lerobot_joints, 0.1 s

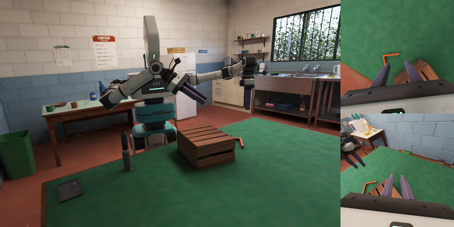R joints 84 15 -57 83 -103 67 24, 589 103 372, 39 70 -59, 71 -64 -29, 23. L joints 112 68 -96 84 97 -105 -104, 459 460 268, 0 0 -100, 86 -50 0, 53. Torso joints 335. Base. Camera 1371 -314 555, -92 30 -26, 32 95 -5
{"right_j1.pos": 84.0, "right_j2.pos": 14.7, "right_j3.pos": -57.1, "right_j4.pos": 83.1, "right_j5.pos": -103.4, "right_j6.pos": 66.5, "right_j7.pos": 24.1, "right_grip.pos": 18, "left_j1.pos": 111.8, "left_j2.pos": 68.0, "left_j3.pos": -96.1, "left_j4.pos": 83.7, "left_j5.pos": 96.6, "left_j6.pos": -104.9, "left_j7.pos": -104.0, "left_grip.pos": 41, "t1.pos": 335.1, "forward.pos": 0.0, "left.pos": 0.0, "turn_left.pos": 0.0}

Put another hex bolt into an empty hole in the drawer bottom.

{"right_j1.pos": 86.0, "right_j2.pos": 19.6, "right_j3.pos": -55.0, "right_j4.pos": 82.9, "right_j5.pos": -97.9, "right_j6.pos": 73.4, "right_j7.pos": 24.3, "right_grip.pos": 16, "left_j1.pos": 111.8, "left_j2.pos": 68.0, "left_j3.pos": -96.1, "left_j4.pos": 83.7, "left_j5.pos": 96.6, "left_j6.pos": -104.9, "left_j7.pos": -104.0, "left_grip.pos": 41, "t1.pos": 335.0, "forward.pos": 0.0, "left.pos": 0.0, "turn_left.pos": 0.0}
